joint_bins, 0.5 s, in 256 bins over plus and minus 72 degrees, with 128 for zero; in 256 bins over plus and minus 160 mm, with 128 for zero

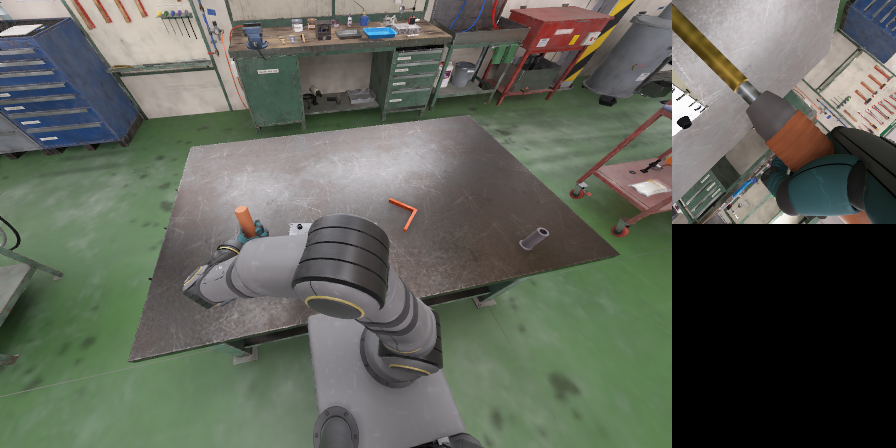R joints -67 21 0 112 -79 77 38, 385 246 1074, 51 -84 -19, 81 54 -23, 0, tips 30 55 86, 17 30 60, 5 29 59. Torso joints 585. Base. Camera 11 146 1548, 58 -12 -80, -20 -98 0

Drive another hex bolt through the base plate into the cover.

133 128 119 143 106 125 150 0 128 128 128 128 128 128 128 128 128 128 128 128 128
